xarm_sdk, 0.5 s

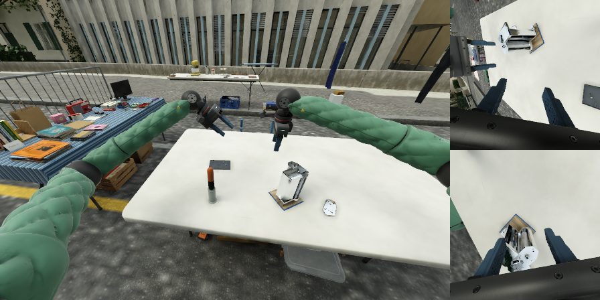R 779 -137 307, 7 2 -100, 100 -3 7, 65. L 800 98 353, 1 -76 -65, 23 63 -74, 61. Base. Camera 153 14 680, 82 12 -56, 14 -99 0
right.set_servo_cartesian([778.9, -137.4, 307.3, 176.2, -1.5, 88.2])
right.set_gripper_position(502)
left.set_servo_cartesian([799.9, 97.6, 352.6, -131.2, 10.6, 171.9])
left.set_gripper_position(470)
base.move(0.0, 0.0, 0.0)

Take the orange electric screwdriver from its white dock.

right.set_servo_cartesian([825.1, -20.4, 297.3, 173.9, -5.4, 67.4])
right.set_gripper_position(634)
left.set_servo_cartesian([694.2, 140.2, 290.0, -167.2, 6.4, 155.5])
base.move(0.0, 0.1, 0.0)
